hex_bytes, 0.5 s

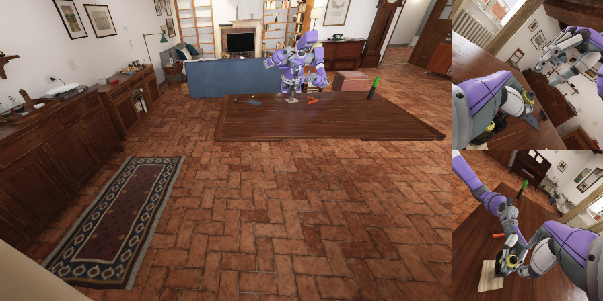R 655 517 1945, 0 100 0, 94 0 -33, 28, tips 15 17 124, 15 77 125, 6 44 74, -10 40 66. L 643 594 1965, -94 13 32, 33 2 95, 0, tips 17 -43 123, 16 -55 124, 7 -45 62, -10 -43 56. Base. Camera 1571, -3 59 81, 100 5 0

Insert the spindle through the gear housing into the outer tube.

8077FF8A1800800800B4780080080080080080080080080080080080077880081E800800800FFF800800800800800800800800800800800800800800800
